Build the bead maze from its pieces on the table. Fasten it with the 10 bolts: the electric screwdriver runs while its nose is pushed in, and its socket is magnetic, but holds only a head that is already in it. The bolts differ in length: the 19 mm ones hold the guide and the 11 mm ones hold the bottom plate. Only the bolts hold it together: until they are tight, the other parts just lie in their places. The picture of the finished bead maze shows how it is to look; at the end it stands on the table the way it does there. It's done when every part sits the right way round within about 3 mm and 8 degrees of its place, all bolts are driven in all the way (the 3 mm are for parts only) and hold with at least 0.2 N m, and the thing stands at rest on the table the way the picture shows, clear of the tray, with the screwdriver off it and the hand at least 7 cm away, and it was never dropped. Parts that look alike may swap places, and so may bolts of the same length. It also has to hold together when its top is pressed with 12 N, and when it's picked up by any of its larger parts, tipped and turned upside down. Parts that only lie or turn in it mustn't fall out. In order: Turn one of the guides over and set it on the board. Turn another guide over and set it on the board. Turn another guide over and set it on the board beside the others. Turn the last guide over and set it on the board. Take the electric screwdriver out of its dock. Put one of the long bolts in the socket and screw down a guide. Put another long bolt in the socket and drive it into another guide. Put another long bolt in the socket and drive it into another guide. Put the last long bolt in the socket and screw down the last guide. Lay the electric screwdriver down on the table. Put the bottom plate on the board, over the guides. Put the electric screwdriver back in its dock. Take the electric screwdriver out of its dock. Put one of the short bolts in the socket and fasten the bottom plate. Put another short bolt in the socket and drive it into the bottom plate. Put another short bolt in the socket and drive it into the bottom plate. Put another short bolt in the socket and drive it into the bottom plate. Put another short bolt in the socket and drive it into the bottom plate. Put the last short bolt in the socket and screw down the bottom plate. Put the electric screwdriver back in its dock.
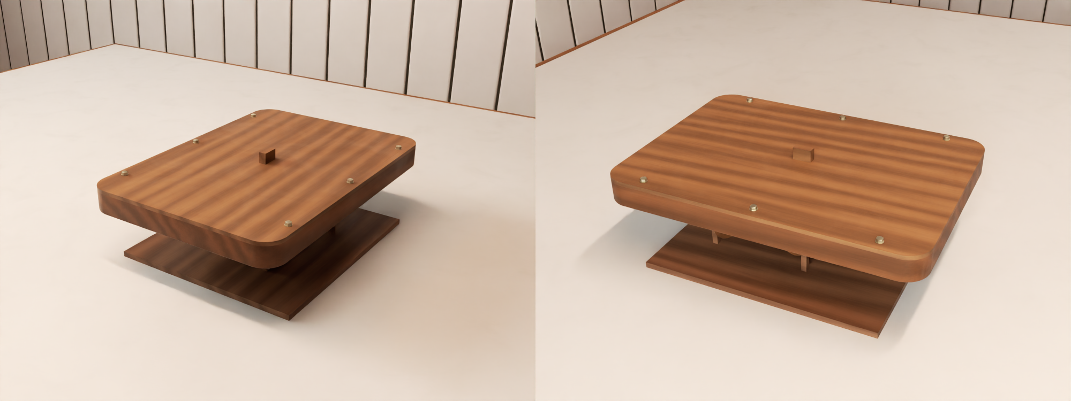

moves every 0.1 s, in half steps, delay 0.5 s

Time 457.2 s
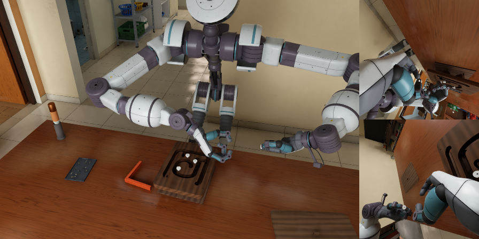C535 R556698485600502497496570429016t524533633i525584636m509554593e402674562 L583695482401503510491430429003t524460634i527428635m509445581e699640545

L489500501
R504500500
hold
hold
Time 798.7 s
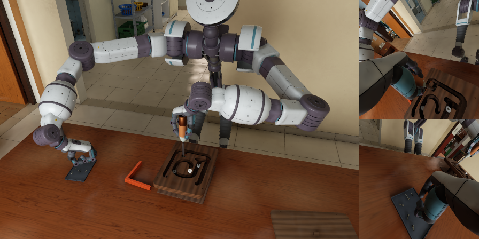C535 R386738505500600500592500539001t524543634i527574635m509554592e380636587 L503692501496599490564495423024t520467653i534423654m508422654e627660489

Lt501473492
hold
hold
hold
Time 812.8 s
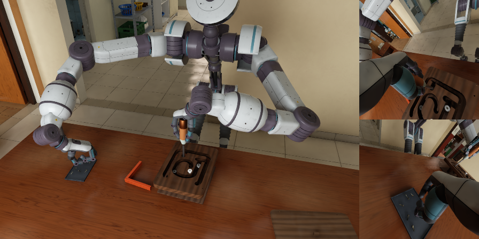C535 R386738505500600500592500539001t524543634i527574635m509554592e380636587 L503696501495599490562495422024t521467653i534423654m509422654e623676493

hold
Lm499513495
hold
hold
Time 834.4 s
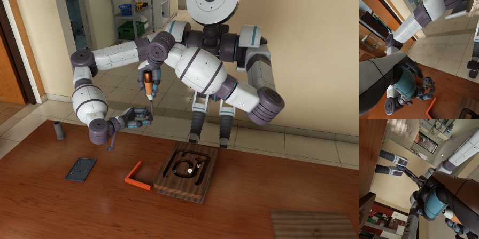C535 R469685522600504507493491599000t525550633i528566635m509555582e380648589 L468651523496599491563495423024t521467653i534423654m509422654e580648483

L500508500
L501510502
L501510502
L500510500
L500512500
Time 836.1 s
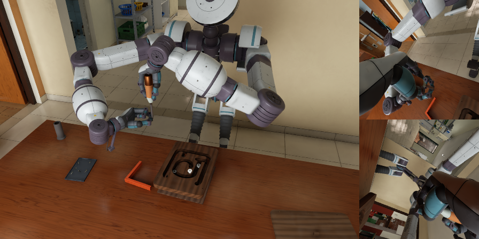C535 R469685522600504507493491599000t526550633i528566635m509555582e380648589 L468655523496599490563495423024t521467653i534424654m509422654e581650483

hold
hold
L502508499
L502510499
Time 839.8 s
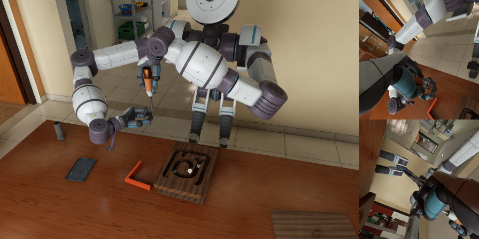C535 R469685522600504507493492599000t525551632i528565635m509555583e380648589 L468647523496599491563495423024t521467653i534424654m509422654e581641483

R496500500 L503488492
R482502500 L509490481
R463504497 L521500464
R442508494e497496508 L532516445
R430508493t500501500i500499499 L543532431499502498500
R426504493t500495501i499505500m500500503 L551542425
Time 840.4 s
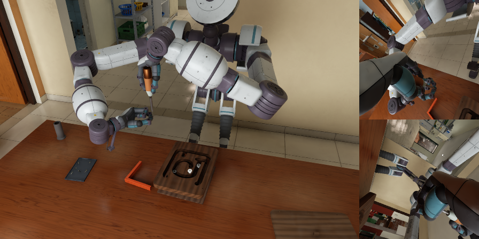C535 R469685522600504507493491599000t524551632i528565635m509555583e380648589 L468646523496599491563495423024t521467653i534424654m509422654e581640483

R436502495t500488501i499512500m500498505e498474496 L549540431
R459500497t500485502i498514500m500498506e502442481 L543532445
R479498499500498500500t500489501m499500507e509418467 L534524460
R487498500t500495500e515404457 L532520465
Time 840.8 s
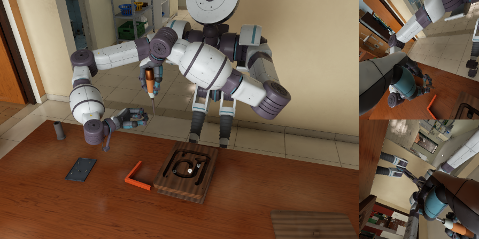C535 R462686522600504507493492599000t524551632i528565635m509555583e380648590 L472647516496599491563495423024t521467653i534424654m509422654e585641483

R485498500e518412463 L538526458e537520503
R489496501499500503500m500501501 L549536444
R495488498 L560536435
L568550433
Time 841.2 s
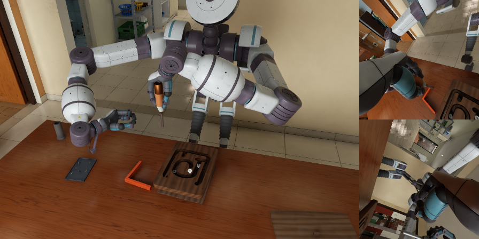C535 R449687521600504507494491599002t524542633i527575635m509553588e379643590 L481655502496600491562495422024t521467653i534424654m509422654e596648483

R500500500500500500500 L568546433
L565546436
L560548448500498500500
L548544460
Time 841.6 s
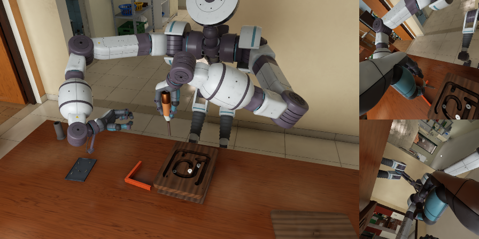C535 R447685520600504507493492599010t524537633i526580635m508554593e382627584 L489660493496599490562495422024t521467653i534424654m509422654e604651483

L532540474
L516536486
L505530496
L500520500
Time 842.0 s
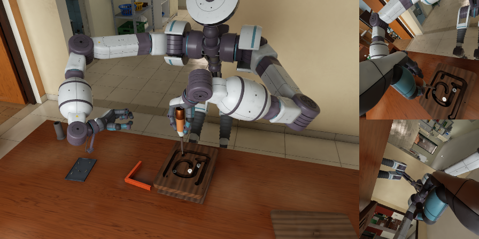C535 R447686521600504507493492599010t524537633i526580635m508554593e382627584 L503671479496599491562495422024t521467653i534424654m509422654e617657486

L500510500
hold
Lt502472491
hold
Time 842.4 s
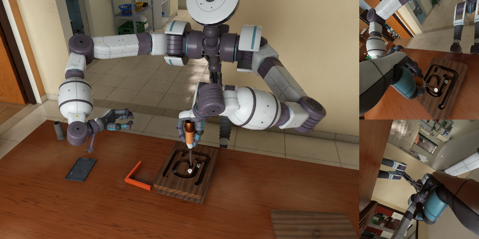C535 R447686521600504507493492599010t524537633i526580635m508554593e382627584 L510680473496600491563496423024t521467653i534424654m509422654e624662489

hold
hold
hold
hold
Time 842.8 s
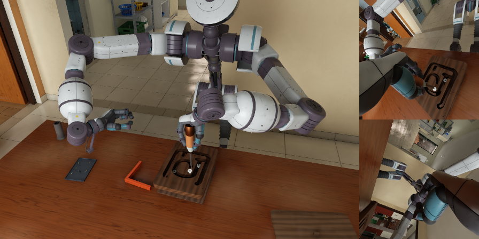C535 R447686521600504507493492599010t524537633i526580635m508554593e382627584 L510683473496599491563495423024t521467653i534424654m509422654e624663489

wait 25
Lt501472491
hold
hold
hold
hold
hold
hold
hold
hold
hold
hold
hold
hold
hold
hold
hold
hold
hold
Li497510497
hold
hold
hold
hold
hold
Lm500515494
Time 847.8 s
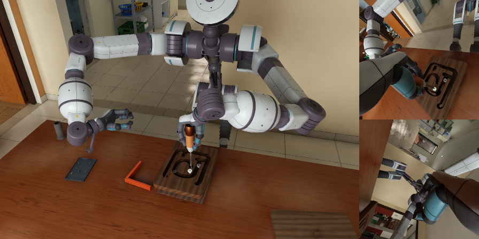C535 R447686521600504507493492599010t524537633i526580635m508554593e382627584 L510683473496599491563495423024t521467653i533423654m509422654e624663489

hold
hold
hold
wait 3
L499498503499500503500
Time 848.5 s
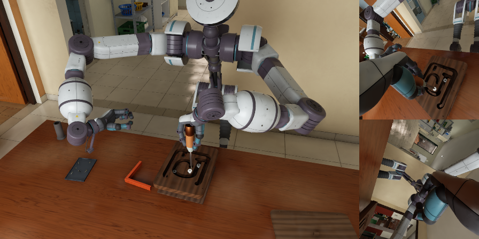C535 R447686521600504507493492599010t524537633i526580635m508554593e382627584 L510683473496599491563495423024t521467653i533423654m509422654e624663489

L497502504
L496504502499500503500
L498504501499500503500
L498502501499500503500
L501500502499500503500
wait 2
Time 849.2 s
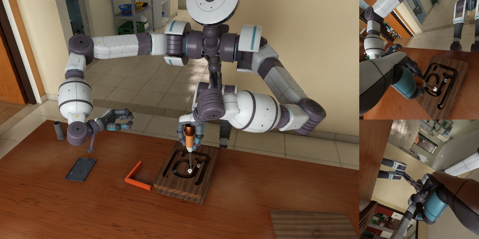C535 R447686521600504507493492599010t524537633i526580635m508554593e382627584 L510684473495599490563496423024t521467653i533423654m509422654e625664489

hold
hold
hold
hold
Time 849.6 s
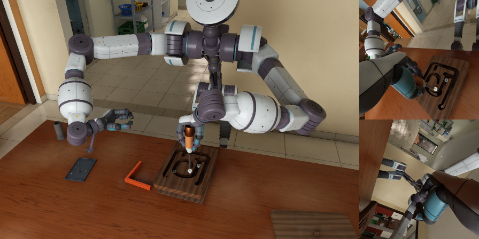C535 R447686521600504507493492599010t524537633i526580635m508554593e382627584 L509685473493599490563496423024t521467653i533423654m509422654e625665490

hold
hold
hold
Li499511497
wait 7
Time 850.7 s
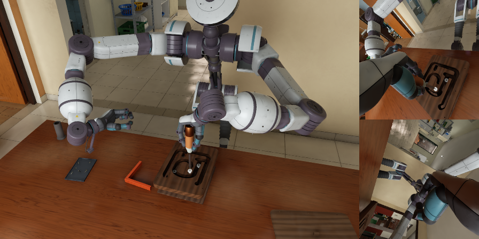C535 R447686521600504507493492599010t524537633i526580635m508554593e382627584 L509684473493599490563496423024t521467653i534423654m509422654e625665490

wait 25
Lt502473491
hold
hold
hold
Lt501473492m499515493
hold
hold
hold
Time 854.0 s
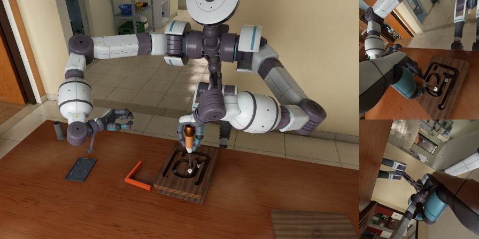C535 R447686521600504507493492599010t524537633i526580635m508554593e382627584 L509684473493599490563496423024t521467653i534423654m510422654e625665490

hold
hold
hold
hold
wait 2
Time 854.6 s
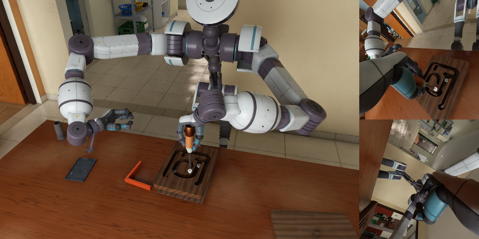C535 R447686521600504507493492599010t524537633i526580635m508554593e382627584 L509684473493599490563496423024t521467653i534423654m509422654e625665490

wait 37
L499498498
hold
L501500497
L502502499
L500502500
L499502503
L500502500
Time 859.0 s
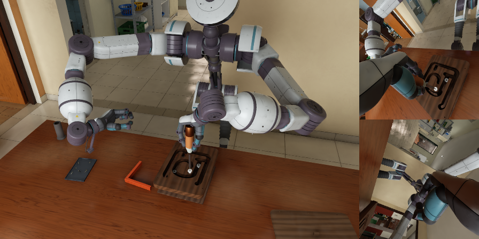C535 R447686521600504507493492599010t524537633i526580635m508554593e382627584 L509684473493599490563496423024t521467653i534423654m509422654e625665490

L500504500
L500506500
L500498500
hold
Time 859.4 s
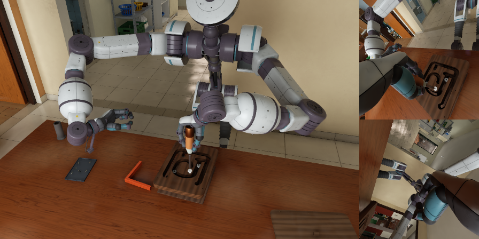C535 R447686521600504507493492599010t524537633i526580635m508554593e382627584 L509685473493599490563496423024t521467653i534423654m509422654e625665490

hold
hold
hold
hold
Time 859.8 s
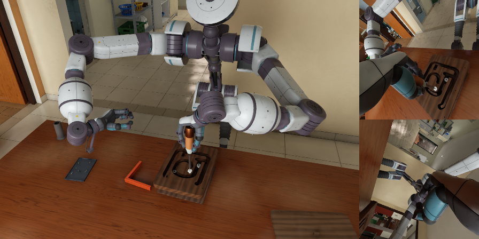C535 R447686521600504507493492599010t524537633i526580635m508554593e382627584 L509686473493599490563496423024t521467653i534424654m509422654e625665490

hold
hold
hold
hold
hold
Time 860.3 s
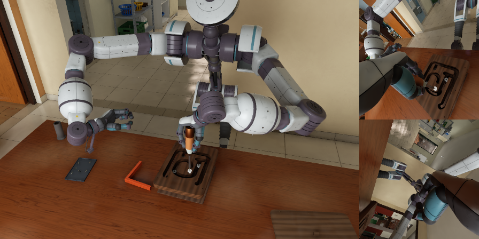C535 R447686521600504507493492599010t524537633i526580635m508554593e382627584 L509686473493599490563496423024t521467653i534424654m509422654e625665490

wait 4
L501498502
L502500504
L502500504
L502500504
L499500503
hold
hold
L503500501
L502500499
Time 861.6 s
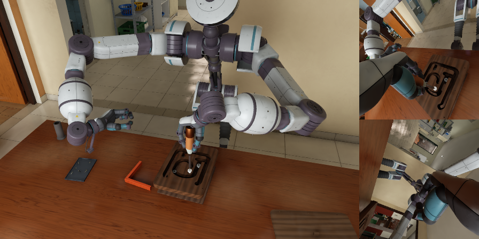C535 R447686521600504507493492599010t524537633i526580635m508554593e382627584 L510686473493599490563496423024t521467653i534424654m509422654e626666490

L500500500
L498500501
hold
L500500500
